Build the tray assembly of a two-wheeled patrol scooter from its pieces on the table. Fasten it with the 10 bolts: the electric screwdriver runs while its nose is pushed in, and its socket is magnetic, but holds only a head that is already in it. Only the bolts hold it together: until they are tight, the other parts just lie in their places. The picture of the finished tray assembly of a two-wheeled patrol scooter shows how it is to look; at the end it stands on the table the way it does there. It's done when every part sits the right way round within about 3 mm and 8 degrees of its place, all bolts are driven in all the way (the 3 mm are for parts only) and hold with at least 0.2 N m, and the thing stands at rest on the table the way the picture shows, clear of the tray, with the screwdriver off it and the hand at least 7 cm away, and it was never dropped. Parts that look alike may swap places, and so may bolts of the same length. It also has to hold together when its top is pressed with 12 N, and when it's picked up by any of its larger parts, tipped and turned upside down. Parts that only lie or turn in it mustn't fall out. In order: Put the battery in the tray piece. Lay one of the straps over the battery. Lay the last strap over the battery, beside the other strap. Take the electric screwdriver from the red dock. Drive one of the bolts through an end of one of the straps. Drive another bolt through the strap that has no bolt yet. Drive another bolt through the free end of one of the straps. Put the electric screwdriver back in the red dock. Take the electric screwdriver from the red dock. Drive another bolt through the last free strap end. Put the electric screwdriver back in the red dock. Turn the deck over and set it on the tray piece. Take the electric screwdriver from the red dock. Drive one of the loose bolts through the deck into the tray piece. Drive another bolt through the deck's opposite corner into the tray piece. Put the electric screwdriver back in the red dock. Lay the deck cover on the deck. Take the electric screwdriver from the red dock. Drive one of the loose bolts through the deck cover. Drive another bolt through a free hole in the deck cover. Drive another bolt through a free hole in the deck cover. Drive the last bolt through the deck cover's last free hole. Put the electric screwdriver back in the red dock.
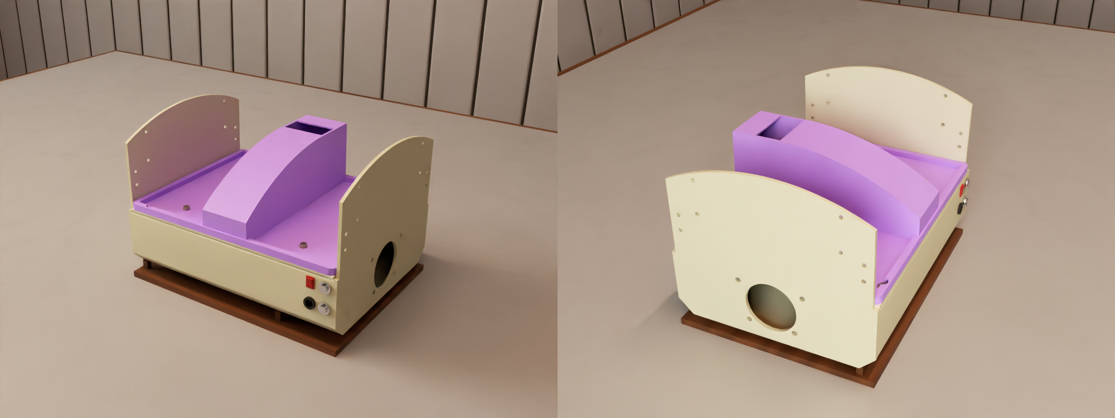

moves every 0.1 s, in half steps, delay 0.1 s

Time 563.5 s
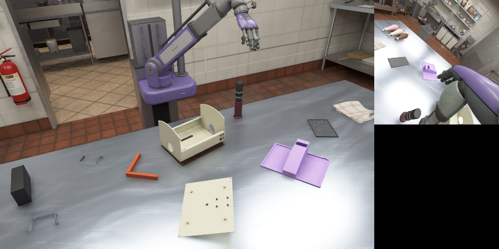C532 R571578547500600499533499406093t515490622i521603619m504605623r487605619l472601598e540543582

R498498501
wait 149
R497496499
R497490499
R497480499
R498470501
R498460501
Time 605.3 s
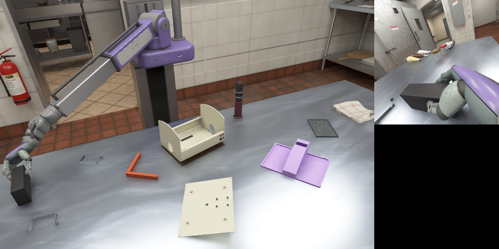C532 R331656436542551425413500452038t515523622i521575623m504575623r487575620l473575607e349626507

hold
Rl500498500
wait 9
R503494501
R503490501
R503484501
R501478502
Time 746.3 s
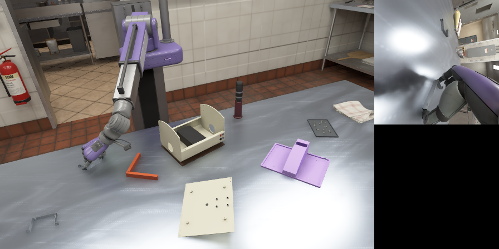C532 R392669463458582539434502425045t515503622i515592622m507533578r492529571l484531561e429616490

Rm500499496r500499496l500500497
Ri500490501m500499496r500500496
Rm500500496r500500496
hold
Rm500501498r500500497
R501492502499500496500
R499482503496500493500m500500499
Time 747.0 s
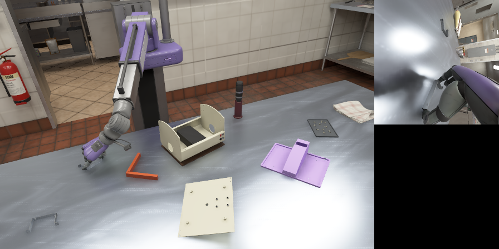C532 R392669463458582539434503425044t515503622i515592622m507532571r492528565l484531557e429615490

R495474504487500486500
R494468506476500474500
R492470509471500465500
R491474510467500458500
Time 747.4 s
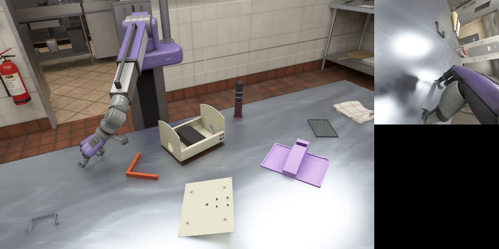C532 R392664464469590530435503424044t515503622i515592622m507532570r492528565l483531556e423607497

R490480508464498457500
R491486510464500457500
R491490510464500457500
R489492510464500455500
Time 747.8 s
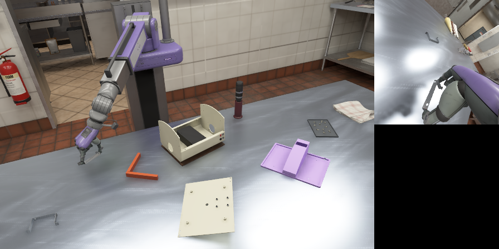C532 R391661464497600507436504423044t515503622i515592622m507532570r492528565l483531556e410602509

R487494511464500455500t500513499
R487496511464500457500
R488500508464500457500
R488502508464500457500
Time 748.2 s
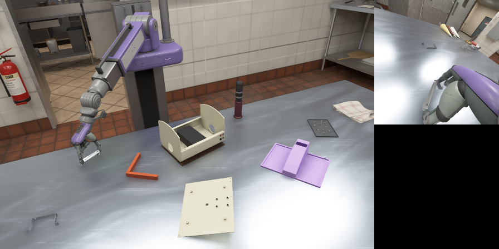C532 R390660465526595483437504422044t515503622i515592622m507532570r492528565l483531556e397605521

R489504510464500457500r500501498
R489506510464500457500t501513500
R490508508464500457500
R492508507468500460500
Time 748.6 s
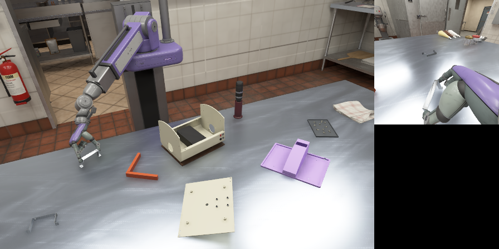C532 R388660467551577462438503422044t515503622i515592622m507532570r492529565l483531556e387614530

R494508506473500469500
R495506504482500479500
R496504501490500489500
hold
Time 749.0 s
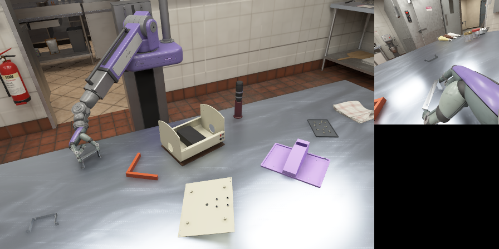C532 R387661467564559451438502421044t515503622i515592622m507532570r492529565l483531556e382623533

hold
hold
hold
hold
hold
hold
hold
hold
hold
hold
hold
hold
hold
hold
hold
hold
hold
hold
hold
hold
hold
hold
hold
hold
hold
hold
hold
hold
hold
hold
hold
Ri500491501
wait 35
R500500500
R502502499
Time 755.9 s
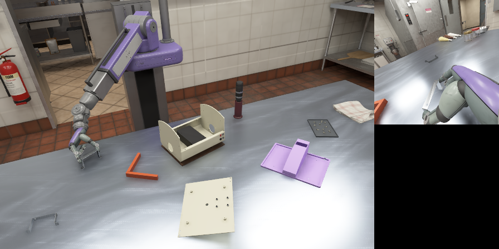C532 R387661467565558451438502421044t515503622i515592622m507532570r492529565l483531556e381623533

R502506499
R503506501
R501506502
R500498500t499514500
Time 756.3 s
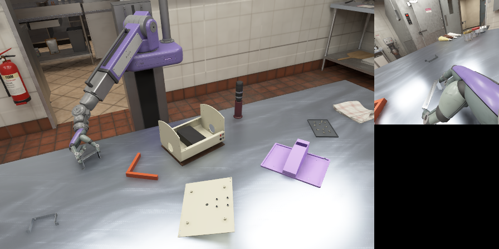C532 R388662467565558451438502421044t516503622i515592622m507532570r492529565l483531556e382624533

hold
Rt498514500
Ri501492501
hold
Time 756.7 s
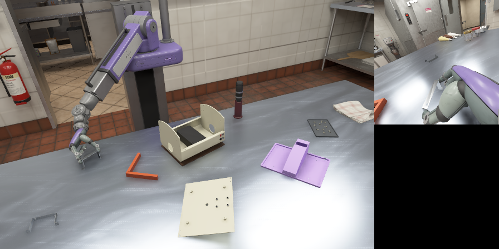C532 R388662467565558451438502421044t516503622i515592622m507532570r492529565l483531556e382624533

Rt499513500i501491501
Rt499512500
Ri501490502
hold
hold
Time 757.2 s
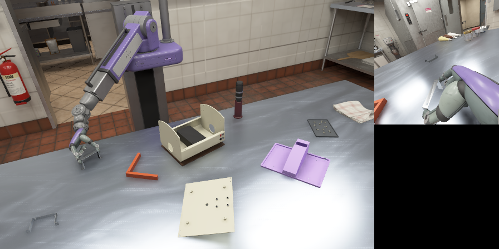C532 R388662467565558451438502421044t515504622i515593621m507532570r492529565l483531556e382624533

Rt499508500i500493501
R501500502t500503500i500499500r500500499l500500501
Rt500501500i500501500r500500501l501500500
Rt500499500i500501500r499500500l501500500
Ri500501500r500500499l501500500
Rt500499500i500501500r500500499l499500500
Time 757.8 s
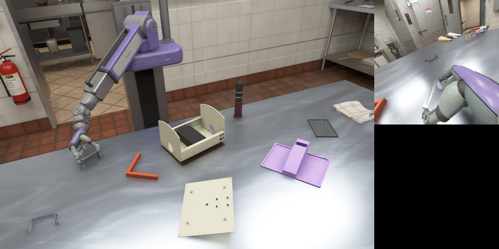C532 R388662467565558451438502421046t516503622i516595621m507532570r492529565l484531556e382624533

Rt500497500i500503499l499500500
Rt500492500i500506498m500501506r500500503l500500502
Rt499492500m500501510l500500508
Ri500503499m500502511r499501509l500500509
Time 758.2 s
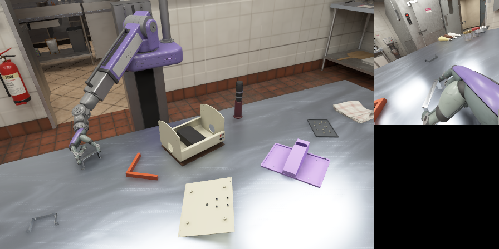C532 R388662467565558451438502421054t516497622i516599620m507533573r492529566l483531557e382624533

Rt500497500m500503510l500501509
Rm500503507l500501505
Rr500501503
Rr500501503l500501502
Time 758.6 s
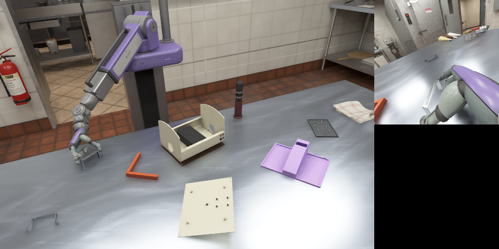C532 R388662467565558451438502421061t515493622i515601619m507536585r491530575l482531566e382624533

Rm500500501l500501502
Rl500501504
hold
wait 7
R502500499506500504500
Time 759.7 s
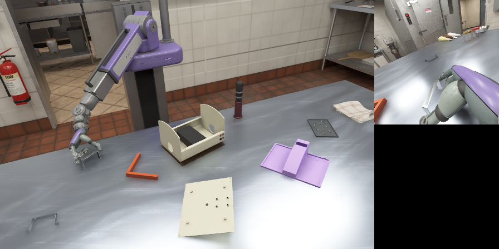C532 R388662467565558451438502421061t515493622i515601619m507536586r491531578l482532570e382624533

R502500499510500511500
R504498499517502520500
R506498498522502528500
R508498497529502535500
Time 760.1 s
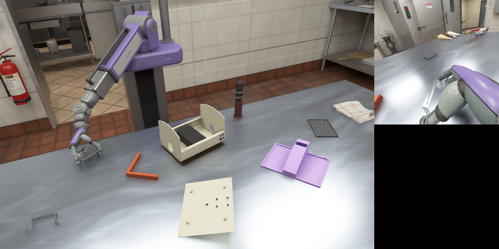C532 R388663467557570457437503422061t515493622i516601619m507536586r491531578l482532570e385618531

R509498497531502540500
R509496495532502544500
R507496496532502544500
R506496494534500543500
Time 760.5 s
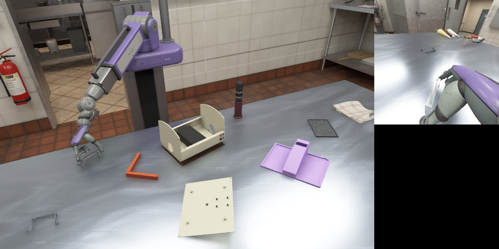C532 R389663466534590474436502423061t515493622i516601619m507536586r491531578l482532570e396609524

R507496496533500542500
R507496496531500540500
R505498496527502537500
R503500497520502527500
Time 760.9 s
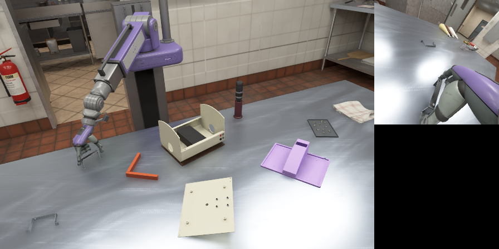C532 R390663466508599493436500424061t515493622i516601619m507536586r491531578l482532570e406605516

R502500499515500518500
R503500501508500510500
hold
hold
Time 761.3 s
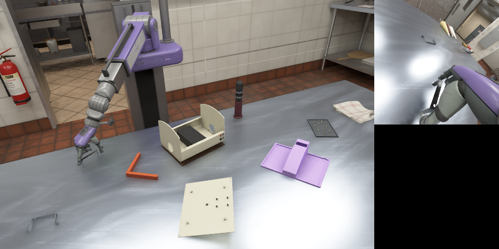C532 R390663466499600500435499424061t515493622i516601619m507536586r491531578l482532570e410605513

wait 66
Rt500501500
Rt500505500i500497501
Rt500508500i500494502
Rt500510500i500492502
Rt500508500i500501500
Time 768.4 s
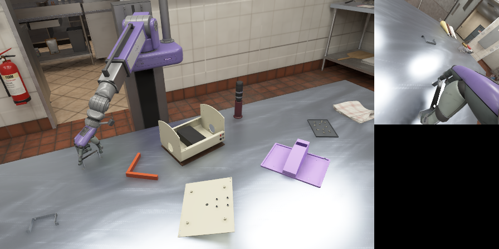C532 R390663466500600500435500424051t516500622i516596621m507536586r491531578l482532570e410605513

Rt500504500i500496501m500500499r500500499l500500499
Rt500507501i500491502m500499496r500499496l501500497
Rt500509501i500485503m500498496l502499496
Rt500510500i500489502m500498496r500499496l502499496
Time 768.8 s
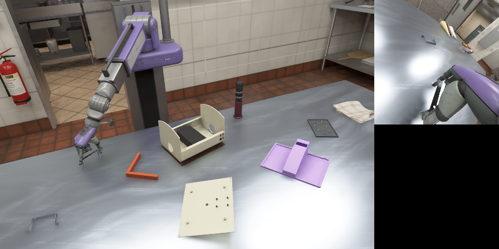C532 R390663466500600500435500424048t515501623i515593621m507535583r492530576l483532567e410605512

Rt500515500i500489502m500498496r500499496l502499496
Rm500498496r500499496l501499496
Rm500499496r500499496l501499496
Rt500514500m500499496r500499496l501500496
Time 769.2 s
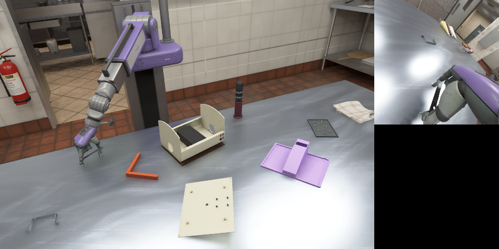C532 R390663466500600500435500424047t515501622i515592622m507533579r492529572l484530562e410605513

Rt501514500m500499496r500499496
Rm500499496r500499496l500500498
Rm500499496r500499496l500500498
Rm500500497r500500496
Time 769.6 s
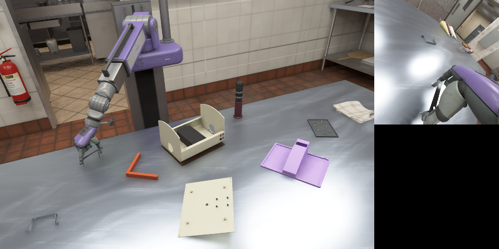C532 R390663466500600500435500424046t515501622i515592622m507532573r492528567l484530558e410605512

Rm500500497l500501499
Rm500501498r500500497
Rm500501498r500500497
hold
Rr500501498
hold
hold
hold
hold
Ri500491502
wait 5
R500494500
R500490500t500514500
